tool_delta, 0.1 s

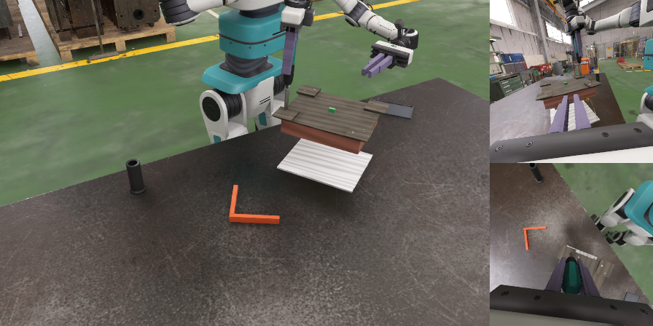R 114 476 1083, -7 100 3, 28 0 96, 27. L 392 579 1276, -69 14 -71, -72 0 69, 13. Base. Camera 802, 0 59 81, 100 0 0

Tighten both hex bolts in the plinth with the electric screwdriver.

R500501501497500533473 L500500500500500500500 B500500500
